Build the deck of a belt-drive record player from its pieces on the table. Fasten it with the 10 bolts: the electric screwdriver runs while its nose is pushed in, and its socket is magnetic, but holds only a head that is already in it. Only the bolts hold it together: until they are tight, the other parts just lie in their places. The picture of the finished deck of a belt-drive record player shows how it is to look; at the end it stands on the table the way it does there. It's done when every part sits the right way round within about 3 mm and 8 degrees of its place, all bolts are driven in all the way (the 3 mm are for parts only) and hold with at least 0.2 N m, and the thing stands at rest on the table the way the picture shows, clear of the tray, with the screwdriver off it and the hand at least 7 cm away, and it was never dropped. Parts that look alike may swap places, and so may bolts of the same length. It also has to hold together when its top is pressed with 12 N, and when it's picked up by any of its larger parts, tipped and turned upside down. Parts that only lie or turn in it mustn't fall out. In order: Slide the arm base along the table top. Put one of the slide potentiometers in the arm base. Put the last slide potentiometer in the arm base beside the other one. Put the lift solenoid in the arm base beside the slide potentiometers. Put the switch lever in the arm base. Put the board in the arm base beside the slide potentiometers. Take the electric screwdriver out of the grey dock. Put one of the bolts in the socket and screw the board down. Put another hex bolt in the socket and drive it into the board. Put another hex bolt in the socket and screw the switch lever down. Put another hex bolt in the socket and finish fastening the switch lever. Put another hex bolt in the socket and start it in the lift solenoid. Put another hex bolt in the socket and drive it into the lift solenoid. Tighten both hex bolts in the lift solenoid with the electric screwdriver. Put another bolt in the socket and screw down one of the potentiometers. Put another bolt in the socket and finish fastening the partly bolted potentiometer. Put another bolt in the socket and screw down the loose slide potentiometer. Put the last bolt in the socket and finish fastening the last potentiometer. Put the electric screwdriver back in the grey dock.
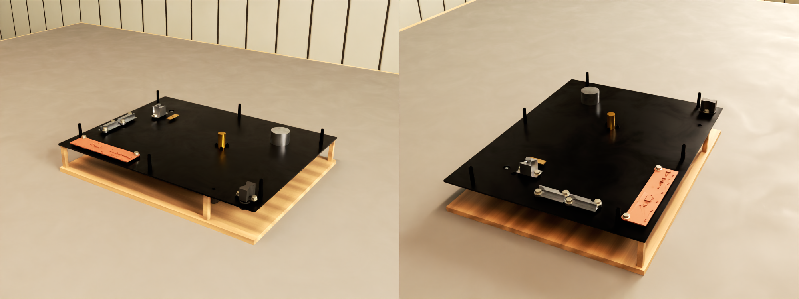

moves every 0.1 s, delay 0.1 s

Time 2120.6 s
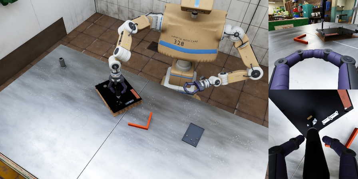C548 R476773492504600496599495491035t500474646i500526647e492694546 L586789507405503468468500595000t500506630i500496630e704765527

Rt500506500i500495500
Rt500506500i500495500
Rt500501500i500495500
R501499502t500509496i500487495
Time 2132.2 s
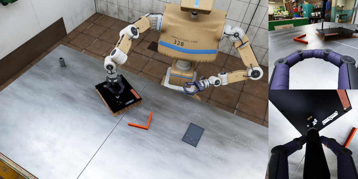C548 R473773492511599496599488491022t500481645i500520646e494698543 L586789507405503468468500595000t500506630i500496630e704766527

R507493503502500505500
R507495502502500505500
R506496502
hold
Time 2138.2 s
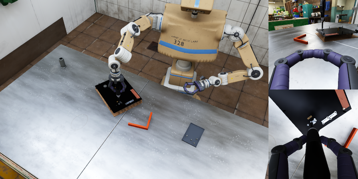C548 R476770492505600498599495490022t500480645i500519646e495694544 L586789507405503468468500595000t500506630i500496630e704765527

R511491512499500499500
R510495511
R505496506499500499500
hold
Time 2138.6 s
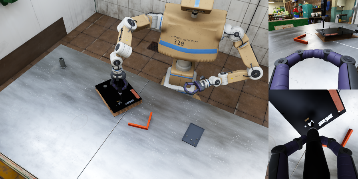C548 R479767495505600497599494491022t500481645i500519646e490690549 L586789507405503468468500595000t500506630i500496630e704765527

hold
hold
hold
hold
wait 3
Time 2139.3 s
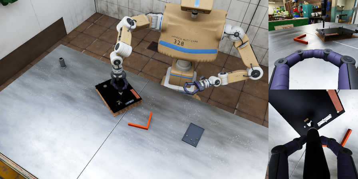C548 R479767495506600497599494491022t500481645i500519646e490690549 L586789507405503468468500595000t500506630i500496630e704765527

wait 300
R501499502500496500500
R501501501500489500500
R501503501499487500500
R502504500499492500500
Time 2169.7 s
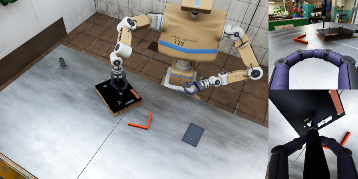C548 R479769495507600497600494503022t500481645i500519646e490690548 L586789507405503468468500595000t500506630i500496630e704765527

R501503501500497500500
R501500501500499500500
hold
hold
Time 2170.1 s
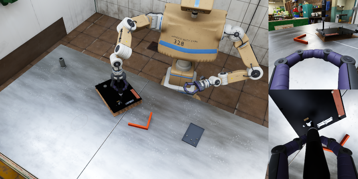C548 R479770494507600497600494506022t500481645i500519646e490691548 L586789507405503468468500595000t500506630i500496630e704765527

R501498502
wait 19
R501499503
R501500503
R500501502
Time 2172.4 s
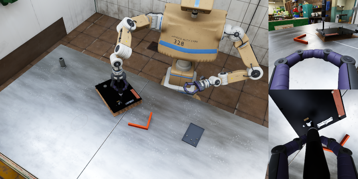C548 R479770495507600497600494506022t500481645i500519646e490691548 L586789507405503468468500595000t500506630i500496630e704765527

R500501501
R500501501
R500501501
R500501501
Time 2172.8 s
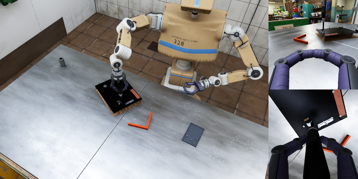C548 R478772494507600497600494506022t500481645i500519646e490692548 L586789507405503468468500595000t500506630i500496630e704765527

R501501502
R501501502
R500501502
R500500501
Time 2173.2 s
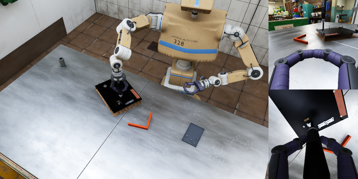C548 R478773494507600497600493506022t500481645i500520646e490693548 L586789507405503468468500595000t500506630i500496630e704765527

R501498502
R501498502
hold
hold
hold
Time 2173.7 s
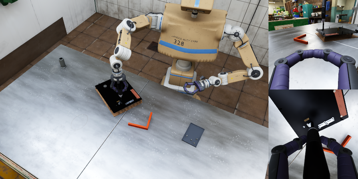C548 R478773494507600497600493506022t500481645i500520646e490693548 L586789507405503468468500595000t500506630i500496630e704765527

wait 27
R500499502
hold
R501500502
hold
hold
hold
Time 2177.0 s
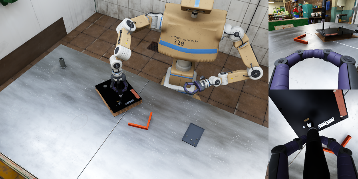C548 R478773494507600497600494506022t500481645i500520646e490693548 L586789507405503468468500595000t500506630i500496630e704765527

hold
hold
hold
hold
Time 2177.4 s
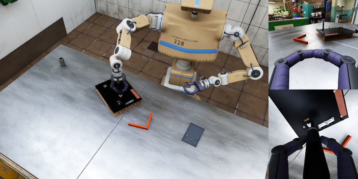C548 R478773494507600497600494506022t500481645i500520646e490693548 L586789507405503468468500595000t500506630i500496630e704765527

hold
hold
hold
hold
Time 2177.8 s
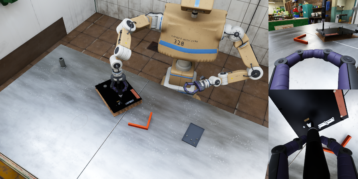C548 R478773494507600497600494506022t500481645i500520646e490693548 L586789507405503468468500595000t500506630i500496630e704765527

hold
hold
hold
hold
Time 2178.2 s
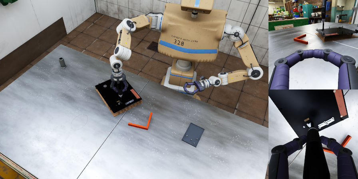C548 R478773494507600497600494506022t500481645i500520646e490693548 L586789507405503468468500595000t500506630i500496630e704765527

hold
hold
hold
hold
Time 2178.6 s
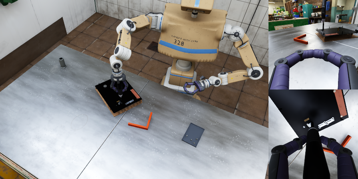C548 R478773494507600497600494506022t500481645i500520646e490693548 L586789507405503468468500595000t500506630i500496630e704765527

hold
hold
hold
hold
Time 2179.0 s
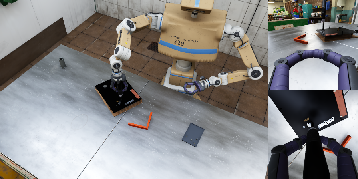C548 R478773494507600497600494506022t500481645i500520646e490693548 L586789507405503468468500595000t500506630i500496630e704765527

hold
hold
hold
hold
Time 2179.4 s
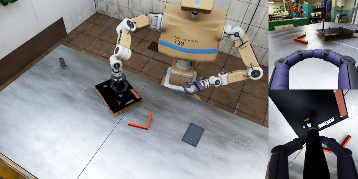C548 R478773494507600497600494506022t500481645i500520646e490693548 L586789507405503468468500595000t500506630i500496630e704765527

R501499501
hold
hold
hold
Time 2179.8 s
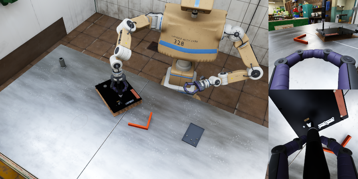C548 R478773494507600497600494506022t500481645i500520646e490693548 L586789507405503468468500595000t500506630i500496630e704765527

R500500501
hold
hold
hold
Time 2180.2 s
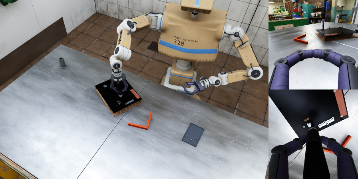C548 R478773494507600497600493506022t500481645i500520646e490693547 L586789507405503468468500595000t500506630i500496630e704765527

hold
hold
hold
hold
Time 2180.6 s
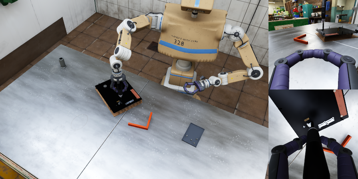C548 R478773494507600497600493506022t500481645i500520646e490693547 L586789507405503468468500595000t500506630i500496630e704765527

hold
hold
hold
hold
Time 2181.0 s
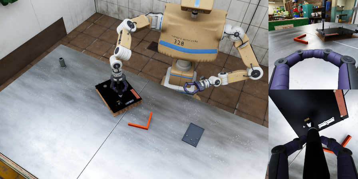C548 R478773494507600497600494506022t500481645i500520646e490693547 L586789507405503468468500595000t500506630i500496630e704765527

hold
hold
hold
hold
hold
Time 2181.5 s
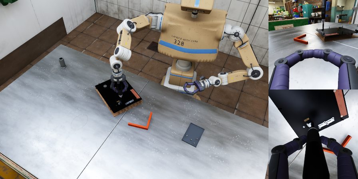C548 R478774494507600497600493506022t500481645i500520646e490693547 L586789507405503468468500595000t500506630i500496630e704765527

hold
hold
hold
hold
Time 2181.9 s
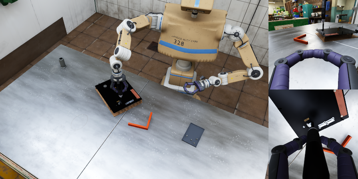C548 R478774494507600497600493506022t500481645i500520646e490693547 L586789507405503468468500595000t500506630i500496630e704765527

hold
hold
hold
hold
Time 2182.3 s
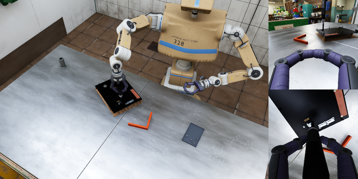C548 R478774494507600497600493506022t500481645i500520646e490693547 L586789507405503468468500595000t500506630i500496630e704765527

hold
hold
hold
R501497501
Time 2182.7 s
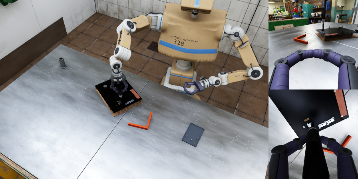C548 R478774494507600497600493506022t500481645i500520646e490693547 L586789507405503468468500595000t500506630i500496630e704765527

R501498501500494500500
R501499500500487500500
R502499500499484501500
R502499501499485501500
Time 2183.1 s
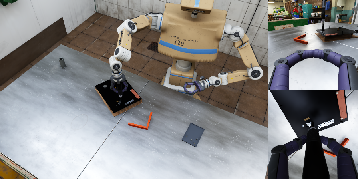C548 R478774494507600498598494521022t500481645i500520646e491693546 L586789507405503468468500595000t500506630i500496630e704765527

R501499502499497500500
R500499502500510500500
R500499502500517500500
R500499501500519500500
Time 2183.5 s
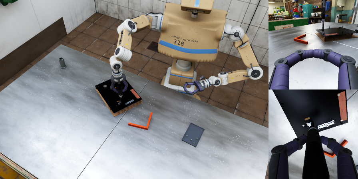C548 R478774494507600498599494513022t500481645i500520646e491693547 L586789507405503468468500595000t500506630i500496630e704765527

R500499502499520500500
R500499502499519500500
R500500502499515500500
R500500502500510500500
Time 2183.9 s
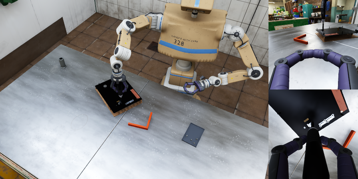C548 R479774494506600496599494487022t500481645i500520646e489694548 L586789507405503468468500595000t500506630i500496630e704765527

R501500501500499500500
R501500501500488500500
R501500501499484500500
R501500501499485500500
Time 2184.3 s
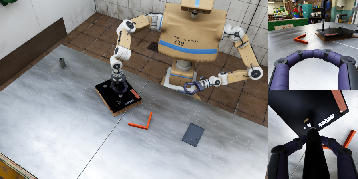C548 R479774494506600497600493497022t500481645i500520646e490694547 L586789507405503468468500595000t500506630i500496630e704765527

R501500501500491500500
R501500501500496500500
hold
hold
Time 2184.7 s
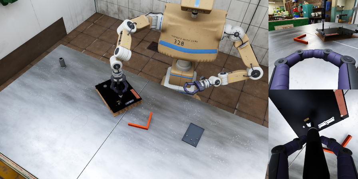C548 R479774494507600497600493505022t500481645i500520646e490694547 L586789507405503468468500595000t500506630i500496630e704765527

hold
hold
hold
hold
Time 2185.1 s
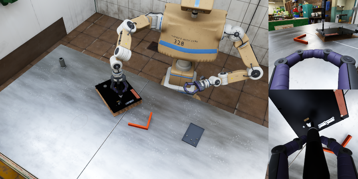C548 R479774494507600497600493505022t500481645i500520646e490694547 L586789507405503468468500595000t500506630i500496630e704765527

hold
hold
hold
hold
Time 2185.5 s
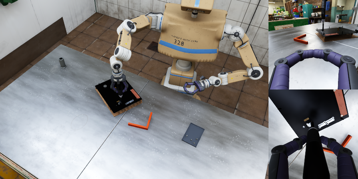C548 R479774494507600497600493505022t500481645i500520646e490694547 L586789507405503468468500595000t500506630i500496630e704765527

hold
hold
hold
hold
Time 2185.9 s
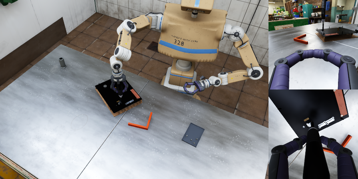C548 R479774494507600497600493505022t500481645i500520646e490694547 L586789507405503468468500595000t500506630i500496630e704765527

hold
hold
hold
hold
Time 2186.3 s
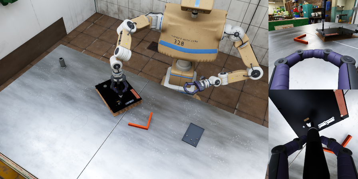C548 R479774494507600497600493505022t500481645i500520646e490694547 L586789507405503468468500595000t500506630i500496630e704765527

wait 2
R500501501
R500504501
R501506502
R501506502
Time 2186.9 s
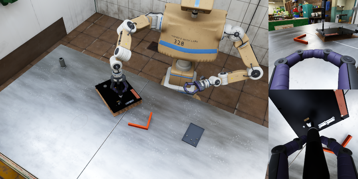C548 R478774494507600497600493505022t500481645i500520646e490694547 L587789507405503468468500595000t500506630i500496630e704765527

R500505501
R500506501500500500500
R500507501
R500508502
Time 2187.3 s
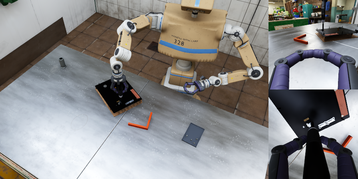C548 R479775494506600497600494505022t500481645i500520646e490695547 L587789507405503468468500595000t500506630i500496630e704765527

hold
hold
hold
hold
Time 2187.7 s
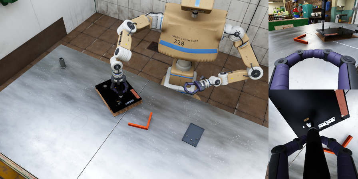C548 R479775494506600497600494505022t500481645i500520646e490695547 L587789507405503468468500595000t500506630i500496630e704765527

R500509502
hold
hold
Re500511497
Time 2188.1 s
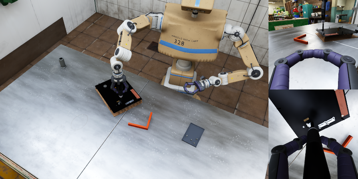C548 R479775494506600497600494505022t500481645i500520646e490695547 L587789507405503468468500595000t500506630i500496630e704765527

hold
hold
hold
hold
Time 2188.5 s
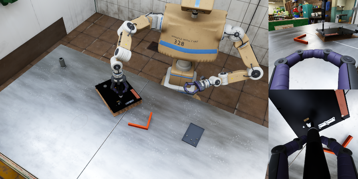C548 R479775494506600497600494505022t500481645i500520646e490696546 L587789507405503468468500595000t500506630i500496630e704766527

hold
hold
hold
hold
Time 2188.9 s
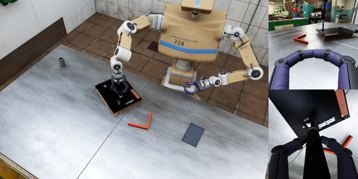C548 R479775494506600497600494505022t500481645i500520646e490696546 L587789507405503468468500595000t500506630i500496630e704766527

hold
hold
hold
hold
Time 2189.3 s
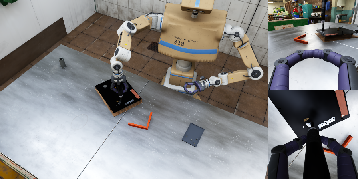C548 R479775494506600497600494505022t500481645i500520646e490696546 L587789507405503468468500595000t500506630i500496630e704766527

R499504502
R499497502
R500495502501499500500
R501496502503499500500
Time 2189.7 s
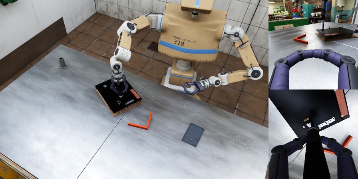C548 R478774494507600497600493505022t500481645i500520646e491696546 L586789507405503468468500595000t500506630i500496630e704766527

R503498500504500502500
R507498497504500505500e527503483
R508497498504500506500
R505495500t500529485e514498494
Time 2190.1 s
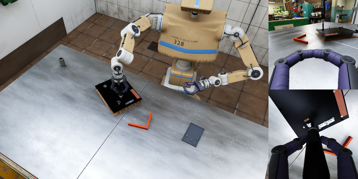C548 R480774493503600503600497505022t500481645i500520646e500697540 L586789507405503468468500595000t500506630i500496630e704764527

R502493502500499501500
R498490505498499498500
R496490505497500496500
R496492506497500496500
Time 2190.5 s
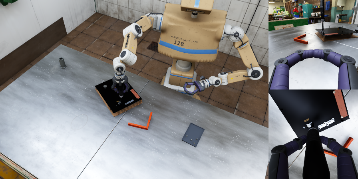C548 R479772492503600502600497506022t500481645i500520646e497694543 L586789507405503468468500595000t500506630i500496630e704765527

R498495505498500497500
hold
hold
hold
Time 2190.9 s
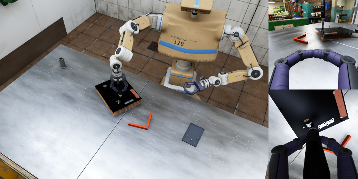C548 R478771493506600500600494506022t500481645i500520646e494693544 L586789507405503468468500595000t500506630i500496630e704765527

hold
hold
hold
hold
